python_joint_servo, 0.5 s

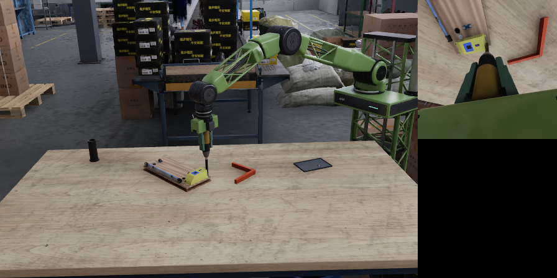R joints -1 66 50 2 64 -99, 1140 31 155, -1 2 -100, -98 -17 1, 34. Torso joints 698. Base. Camera 2016 1425 845, -50 -78 -37, -83 55 -3
arm.servo_j([-0.022, 1.151, 0.875, 0.036, 1.120, -1.734])
arm.gripper.move(0.034)
torso.move(0.698)
base.move(0.000, 0.000, 0.000)

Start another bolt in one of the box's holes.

arm.servo_j([-0.022, 1.155, 0.872, 0.037, 1.124, -1.733])
arm.gripper.move(0.024)
